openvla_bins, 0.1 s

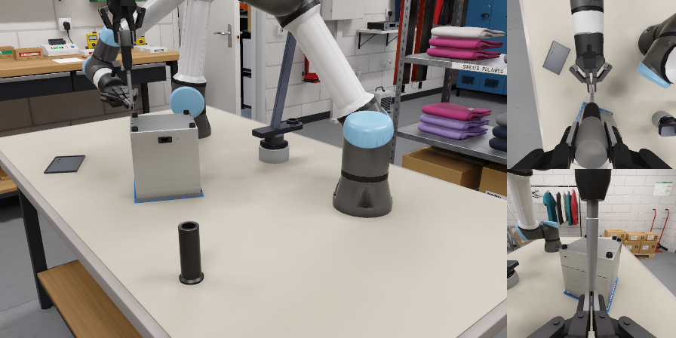R -386 -202 1461, 59 52 -61, -79 21 -58, 2. L -372 -386 1371, 1 94 34, 82 -20 54, 34. Camera 1275, 0 -94 -35

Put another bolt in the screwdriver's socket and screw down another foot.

128 128 128 128 128 128 0 128 128 128 128 128 128 72
